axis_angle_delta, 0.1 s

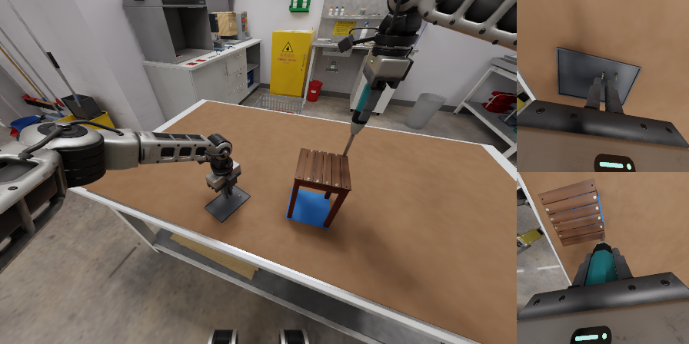R 530 -260 341, 0 -1 -100, 96 -27 0, 34. L 521 112 33, 0 0 -100, 77 -64 0, 10. Base. Head 0 44. Camera 121 0 530, 72 0 -70, 0 -100 0

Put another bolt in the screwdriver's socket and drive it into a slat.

right position: 0.1 0.0 -0.4; rotation: 0.57 0.15 -0.80 0.1; gripper: 0.1
left position: 0.1 0.0 -0.2; rotation: 0.23 -0.34 -0.91 0.1; gripper: 1.0
base: 0.0 0.0 0.0
